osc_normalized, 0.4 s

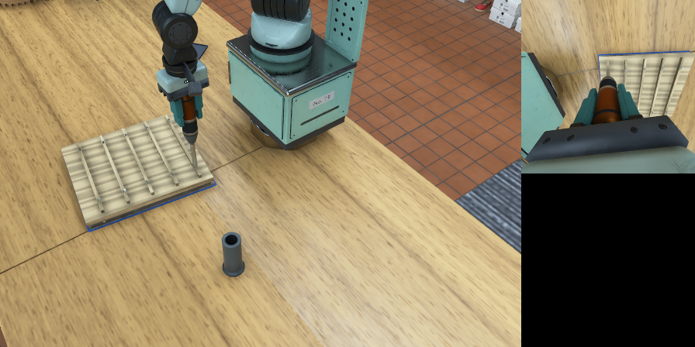R 296 28 202, 0 0 -100, 100 1 0, 35. Camera 645 818 912, -39 -57 -73, -82 57 -1

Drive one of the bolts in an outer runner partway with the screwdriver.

[0.000, 0.000, 0.000, 0.000, 0.000, 0.000, 1.00]
